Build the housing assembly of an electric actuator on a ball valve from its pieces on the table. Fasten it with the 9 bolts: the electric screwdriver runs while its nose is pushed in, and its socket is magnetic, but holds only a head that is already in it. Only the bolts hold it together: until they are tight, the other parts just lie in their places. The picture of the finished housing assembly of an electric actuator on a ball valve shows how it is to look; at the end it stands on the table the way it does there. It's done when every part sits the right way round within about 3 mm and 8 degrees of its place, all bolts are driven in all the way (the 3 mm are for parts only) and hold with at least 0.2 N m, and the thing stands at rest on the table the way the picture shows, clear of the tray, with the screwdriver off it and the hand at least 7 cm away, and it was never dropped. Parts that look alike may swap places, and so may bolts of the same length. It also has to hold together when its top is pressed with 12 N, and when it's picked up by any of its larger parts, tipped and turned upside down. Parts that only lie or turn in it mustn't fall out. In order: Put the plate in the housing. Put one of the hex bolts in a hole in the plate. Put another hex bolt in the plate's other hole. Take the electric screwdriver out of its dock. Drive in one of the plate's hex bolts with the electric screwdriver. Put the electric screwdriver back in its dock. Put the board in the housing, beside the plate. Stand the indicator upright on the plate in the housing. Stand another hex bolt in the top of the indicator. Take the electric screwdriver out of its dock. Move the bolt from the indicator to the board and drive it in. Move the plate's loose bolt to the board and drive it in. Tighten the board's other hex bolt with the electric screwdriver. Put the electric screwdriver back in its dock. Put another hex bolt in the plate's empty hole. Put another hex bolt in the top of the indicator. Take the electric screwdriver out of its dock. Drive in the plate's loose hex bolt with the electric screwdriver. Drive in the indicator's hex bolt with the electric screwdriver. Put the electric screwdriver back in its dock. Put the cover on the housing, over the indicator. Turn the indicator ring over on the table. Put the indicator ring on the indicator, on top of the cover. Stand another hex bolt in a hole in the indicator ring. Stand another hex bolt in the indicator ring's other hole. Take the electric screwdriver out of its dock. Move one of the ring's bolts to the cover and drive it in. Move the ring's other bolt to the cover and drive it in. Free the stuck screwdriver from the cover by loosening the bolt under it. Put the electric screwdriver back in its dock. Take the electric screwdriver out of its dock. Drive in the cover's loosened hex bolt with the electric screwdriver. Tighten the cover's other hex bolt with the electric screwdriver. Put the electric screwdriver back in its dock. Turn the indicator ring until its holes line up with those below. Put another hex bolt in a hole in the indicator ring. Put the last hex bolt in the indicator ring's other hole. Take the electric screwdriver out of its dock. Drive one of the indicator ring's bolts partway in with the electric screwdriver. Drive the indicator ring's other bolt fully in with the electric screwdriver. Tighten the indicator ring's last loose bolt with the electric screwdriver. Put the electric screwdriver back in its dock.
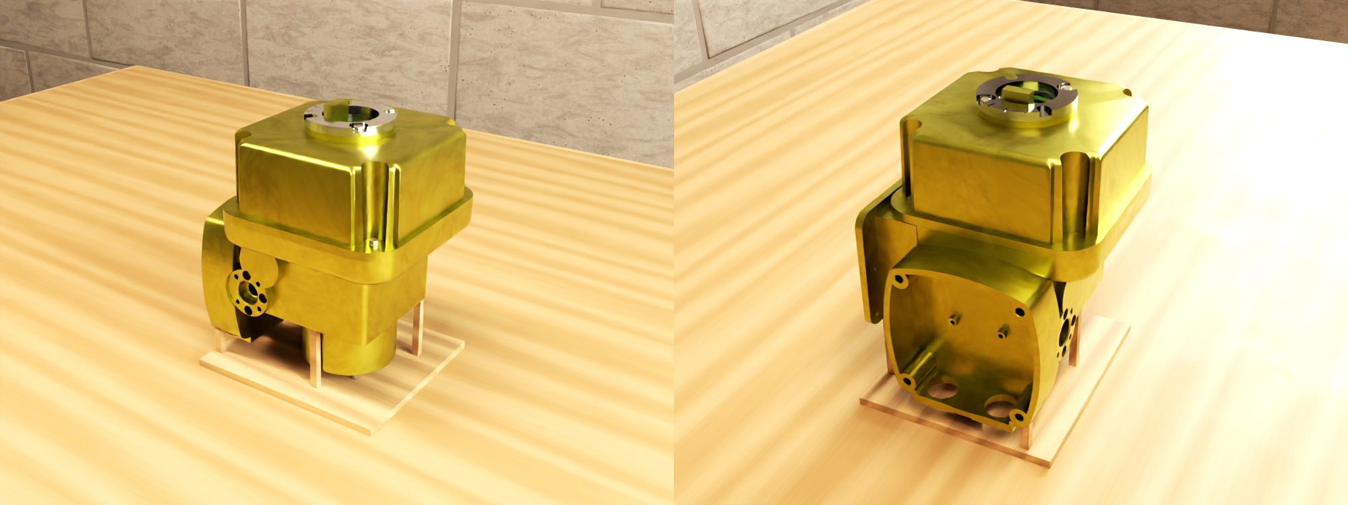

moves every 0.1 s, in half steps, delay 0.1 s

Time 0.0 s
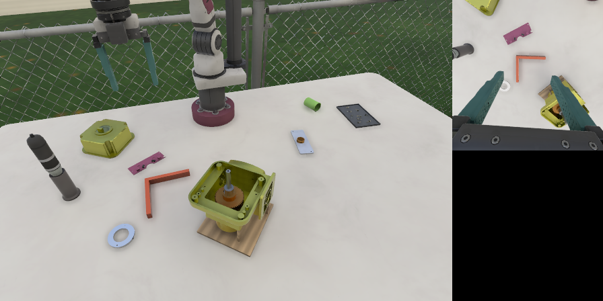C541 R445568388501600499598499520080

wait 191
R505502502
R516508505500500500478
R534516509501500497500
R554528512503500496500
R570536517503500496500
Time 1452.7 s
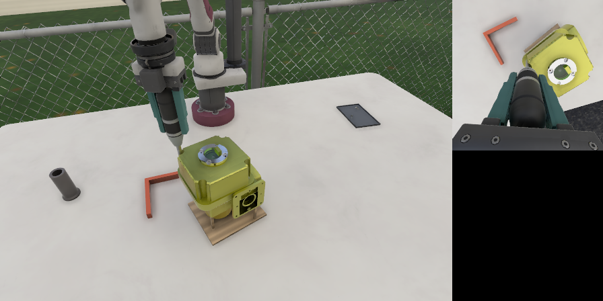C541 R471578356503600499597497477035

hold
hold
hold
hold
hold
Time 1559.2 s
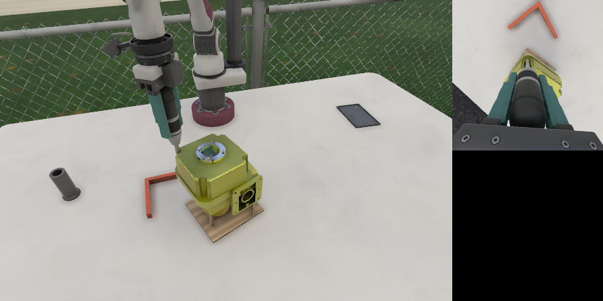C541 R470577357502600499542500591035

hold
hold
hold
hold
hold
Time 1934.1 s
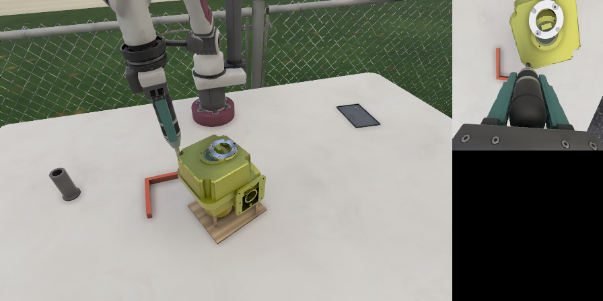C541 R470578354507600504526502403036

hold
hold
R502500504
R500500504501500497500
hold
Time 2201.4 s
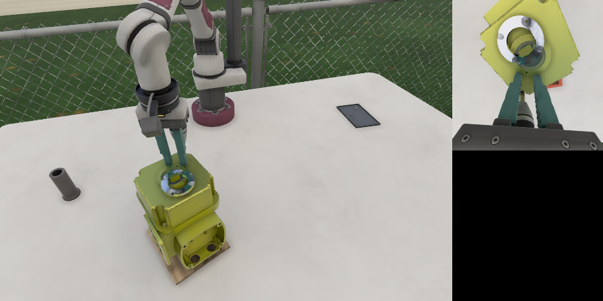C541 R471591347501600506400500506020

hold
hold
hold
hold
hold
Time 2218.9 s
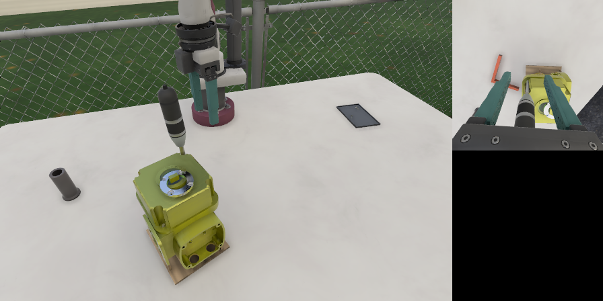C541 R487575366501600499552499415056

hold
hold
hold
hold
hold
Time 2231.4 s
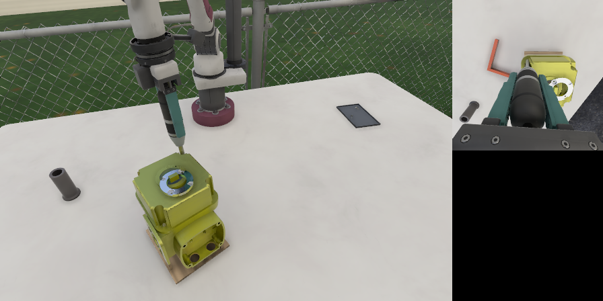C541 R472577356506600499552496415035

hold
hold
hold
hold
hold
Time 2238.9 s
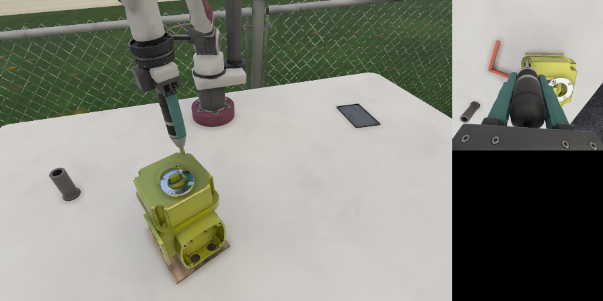C541 R472577355506600503552500415035

R505502497506500503500
R505504497
R504504498506500503500
R504504500
hold
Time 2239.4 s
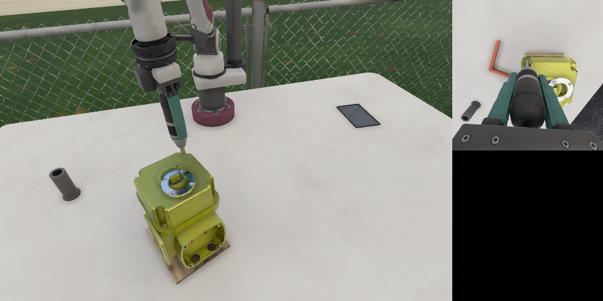C541 R473576354504600504552501414035

hold
hold
hold
hold
hold
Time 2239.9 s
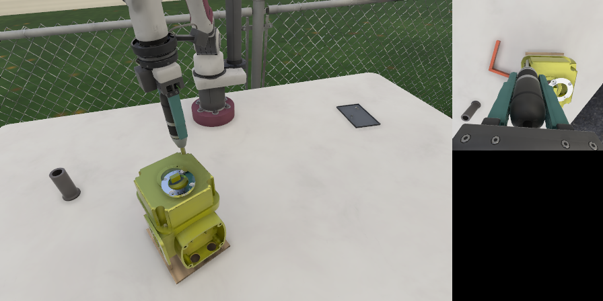C541 R473576354505600504552501414035

hold
hold
hold
hold
hold
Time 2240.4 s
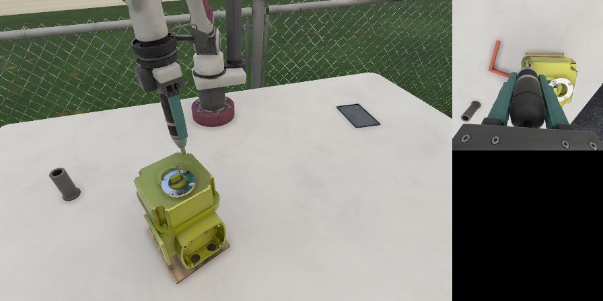C541 R473576354505600504552501414035

hold
R501506502506500503500
hold
hold
R500504500
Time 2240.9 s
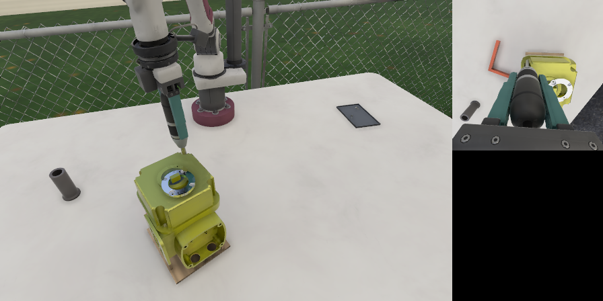C541 R473576354505600504553501415035

hold
hold
hold
hold
hold
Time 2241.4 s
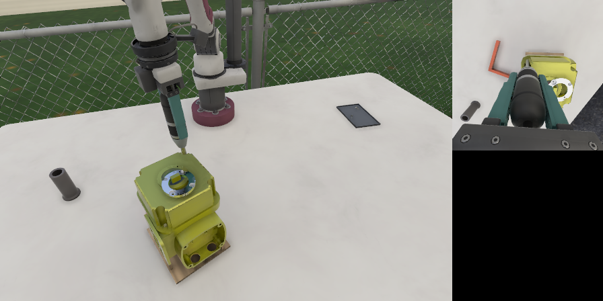C541 R473576354505600504552501415035

hold
hold
hold
hold
hold
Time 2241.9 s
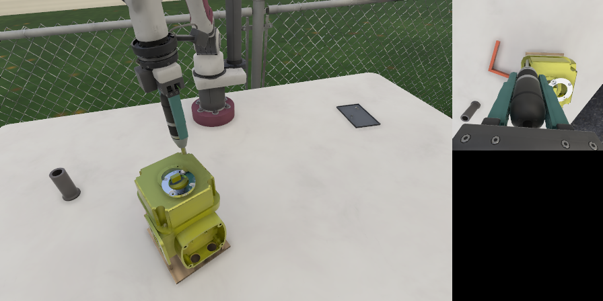C541 R473576354505600504552501415035

hold
hold
hold
hold
hold
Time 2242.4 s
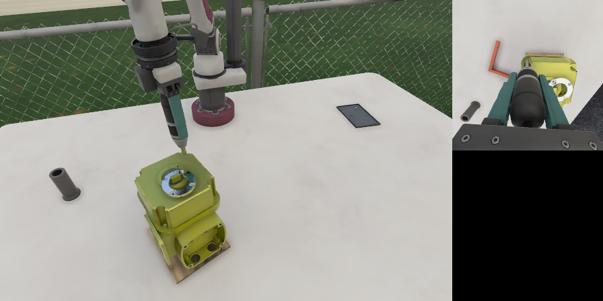C541 R473576354505600504552501415035

hold
hold
hold
hold
hold
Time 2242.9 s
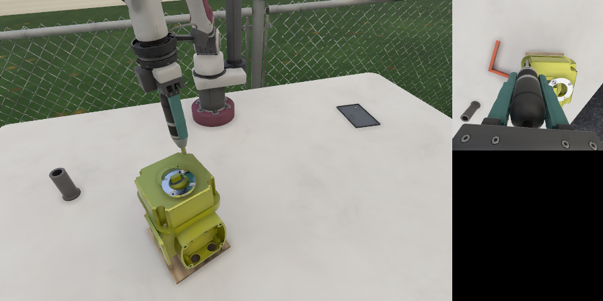C541 R473576354505600504552501415035

hold
hold
hold
hold
hold
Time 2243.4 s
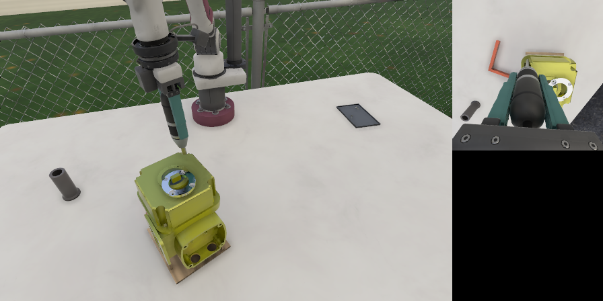C541 R473576354505600504552501415035

hold
hold
hold
hold
hold
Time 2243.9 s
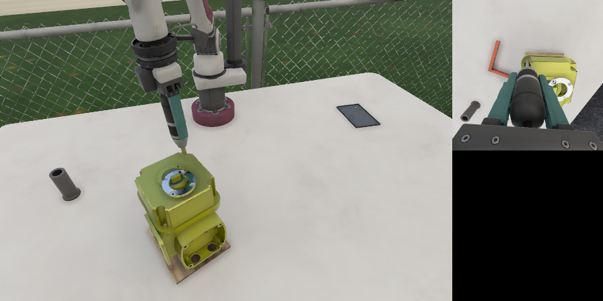C541 R473576354505600504552501415035

hold
hold
hold
hold
hold
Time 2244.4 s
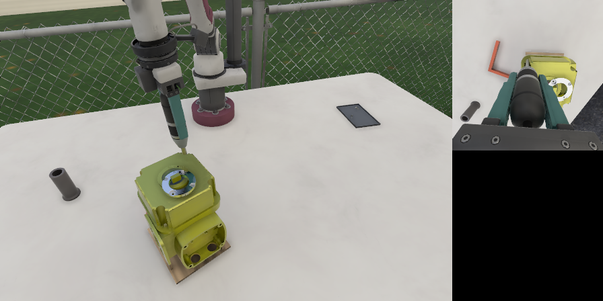C541 R473576354504600504552501415035

hold
hold
hold
hold
hold
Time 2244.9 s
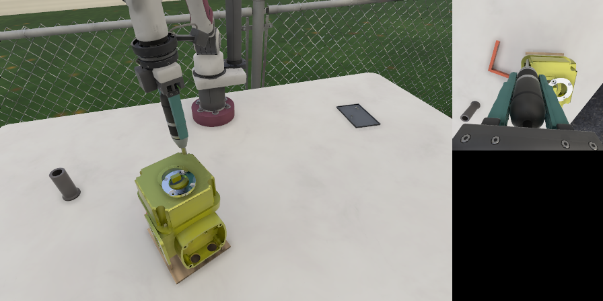C541 R473576354505600504552501415035

R499506503
R498508505505500509500
R498504505504500512500
hold
R497504504
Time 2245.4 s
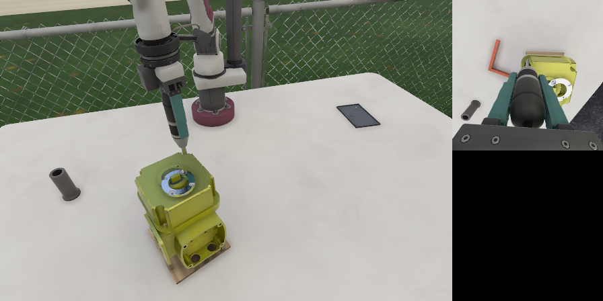C541 R474576355503600502552500415035

hold
R496504502
hold
hold
hold
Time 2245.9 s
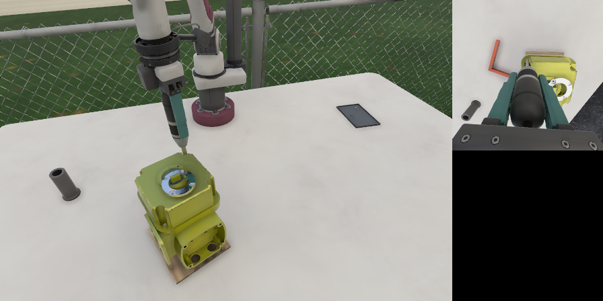C541 R474576355504600502552500414035

hold
R497504504507498510500
hold
hold
hold
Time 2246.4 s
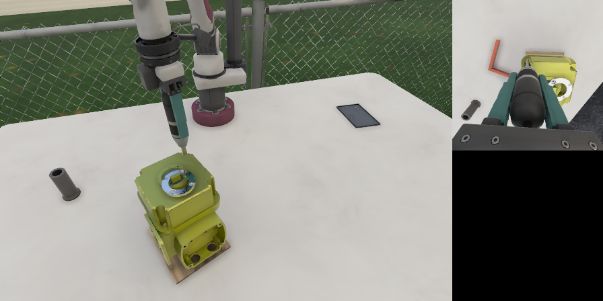C541 R474576355503600502552500415035

hold
hold
hold
hold
hold
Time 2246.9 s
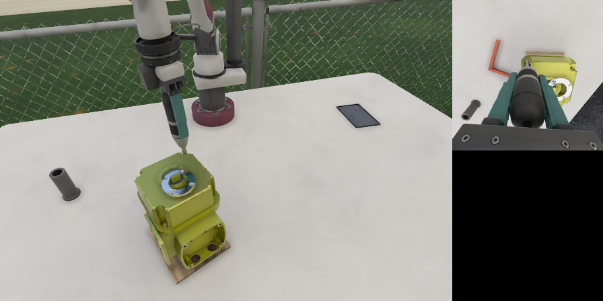C541 R474576355503600502552500415035

hold
R497506506506500511500
hold
hold
hold
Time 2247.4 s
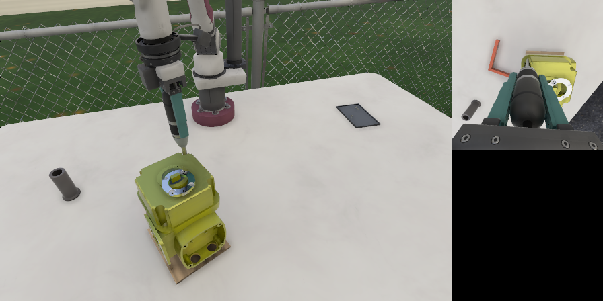C541 R474576355503600501552500414035

hold
hold
hold
hold
hold
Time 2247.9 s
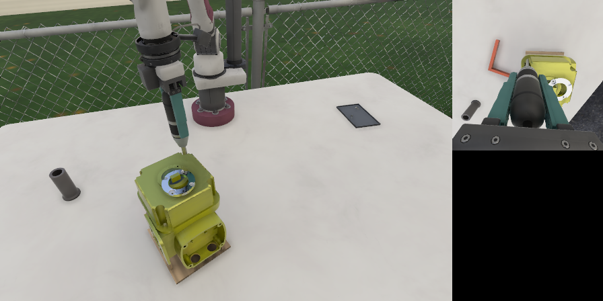C541 R473576355503600501552499414035

hold
hold
hold
hold
hold
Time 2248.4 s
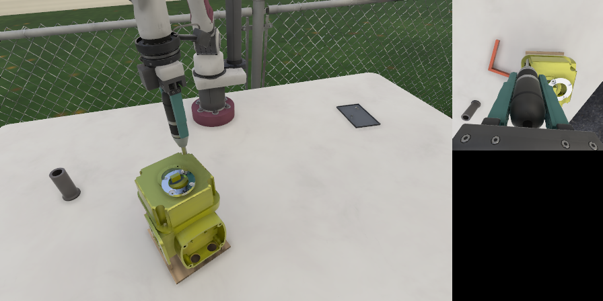C541 R473576355503600501552499414035

hold
hold
hold
R497508504510498510500
R497510504
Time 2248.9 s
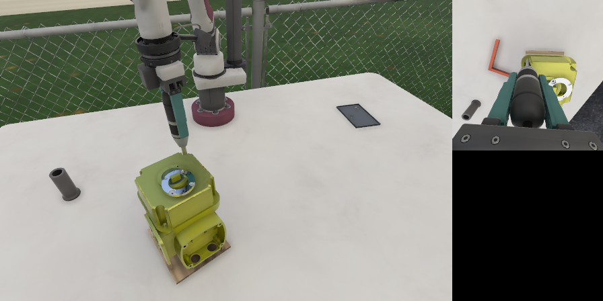C541 R474577355503600501552500415035

R497514504
R497516506
R496514505
hold
R497508504
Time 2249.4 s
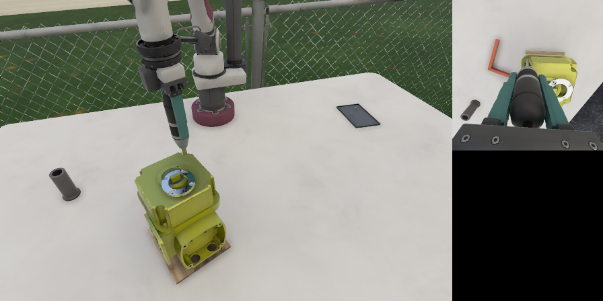C541 R473577355503600502552500415035

R498504505
R497500506
R497500506
hold
hold
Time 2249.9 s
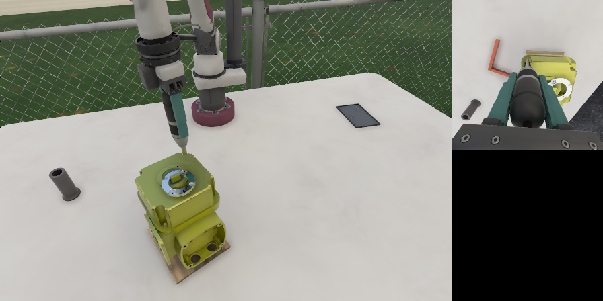C541 R473576355503600501552500415035

hold
hold
hold
hold
hold
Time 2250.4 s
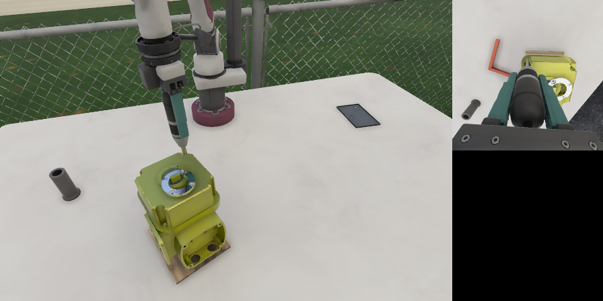C541 R474576355503600501552500415035

hold
hold
hold
hold
hold
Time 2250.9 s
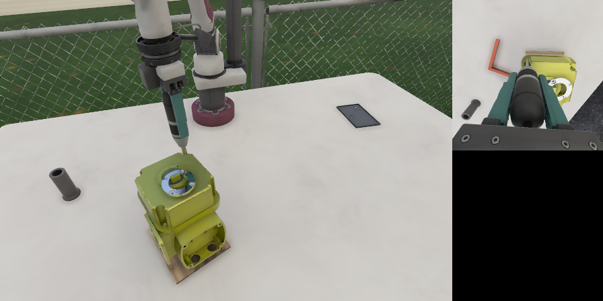C541 R473576355503600501552500415035

hold
hold
hold
hold
R497506504
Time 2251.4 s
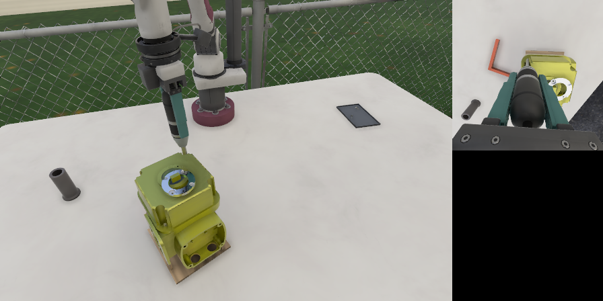C541 R474576355503600501552500415035

R497510504
R498514505
R498516505
hold
R497512504
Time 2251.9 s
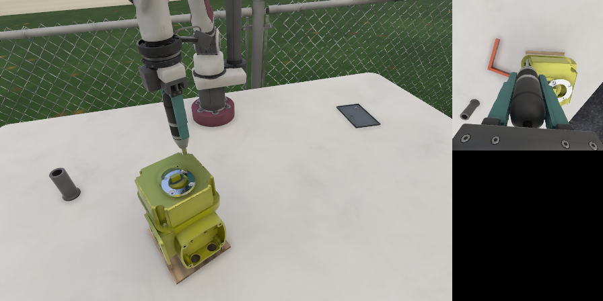C541 R474577355502600501552500415035

R497510504
R497504504
R497502504
R496500505
hold
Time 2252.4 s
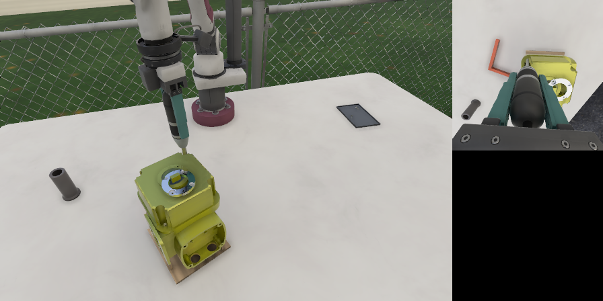C541 R474577355503600501552500415035

hold
hold
hold
hold
hold
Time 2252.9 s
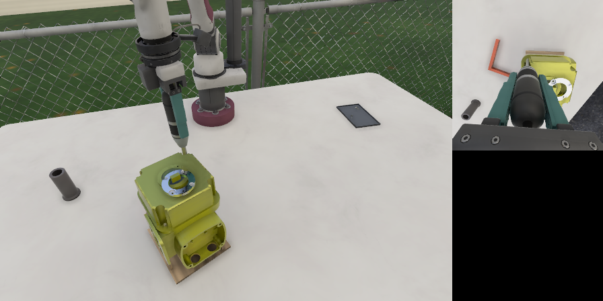C541 R473576355503600501552500415035

hold
hold
hold
hold
hold
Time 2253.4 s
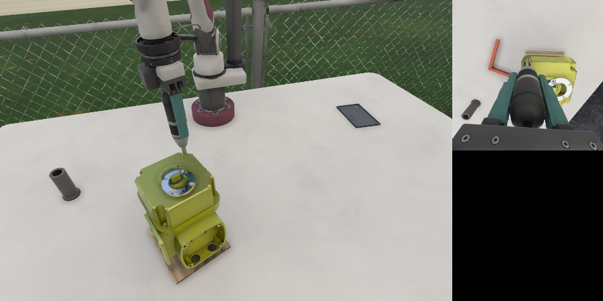C541 R473576355503600501552500415035

hold
hold
hold
hold
R497504506509500509500
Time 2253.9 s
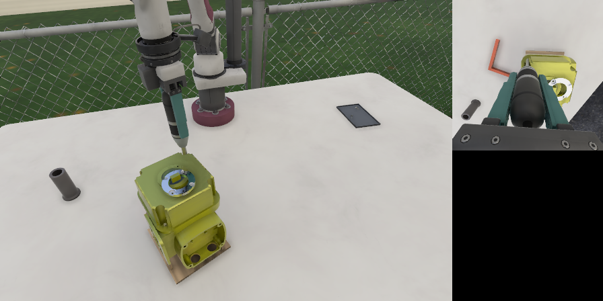C541 R473576355503600501552500415035

R495504507499500503500
R494506510489500497500
R497504506490500499500
hold
hold
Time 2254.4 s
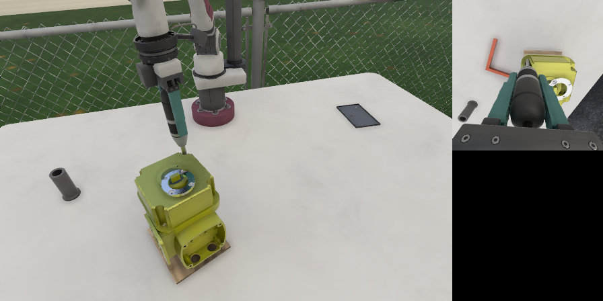C541 R473577357505600496553494415035

hold
hold
hold
hold
hold
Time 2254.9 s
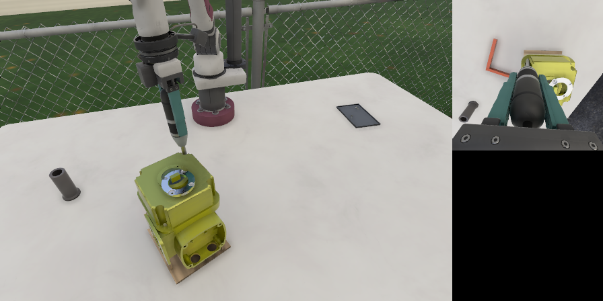C541 R473577356505600496552494415035

hold
hold
hold
hold
hold
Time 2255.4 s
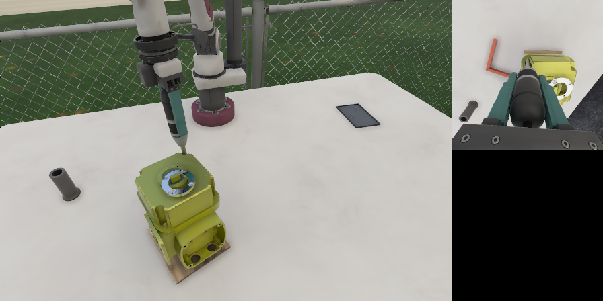C541 R473577356504600497552495415035

R500506500
R500502500
hold
hold
hold
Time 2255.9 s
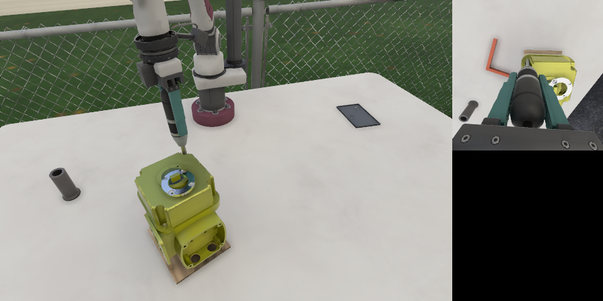C541 R473577357505600496552494415035

hold
R499502498498502501500
hold
hold
hold
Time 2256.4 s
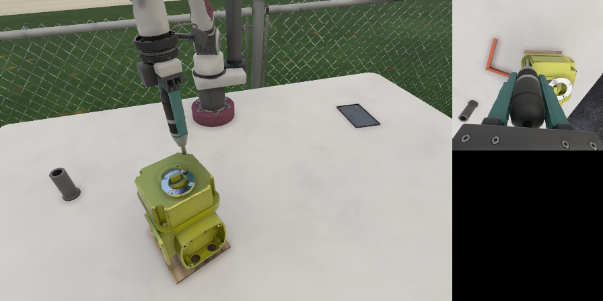C541 R473577356504600497553495415035

hold
hold
hold
hold
hold
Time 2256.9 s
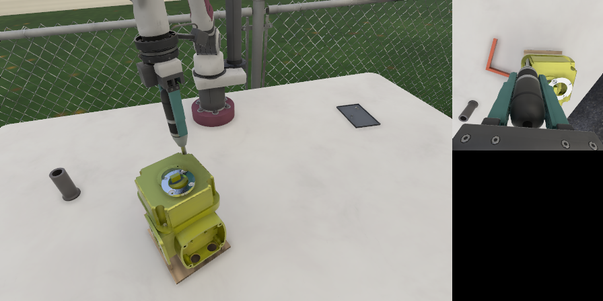C541 R473577356505600496552495415035

hold
hold
hold
hold
hold
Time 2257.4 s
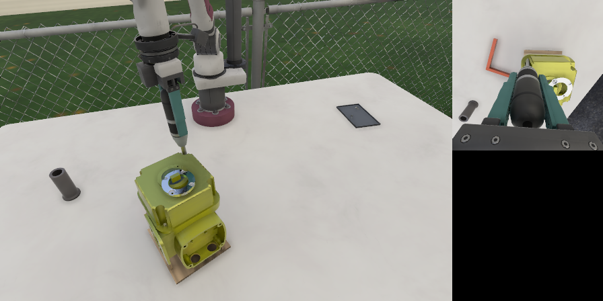C541 R473577356505600496552494415035

hold
hold
hold
hold
hold
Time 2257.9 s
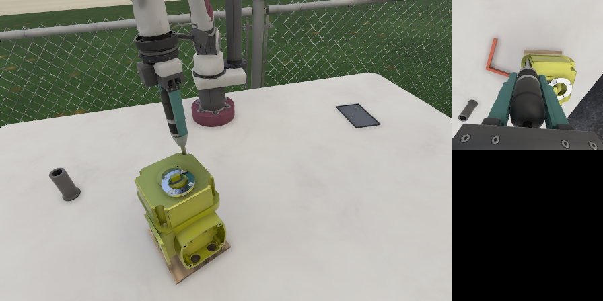C541 R473577356505600496553494415035

hold
hold
hold
hold
hold
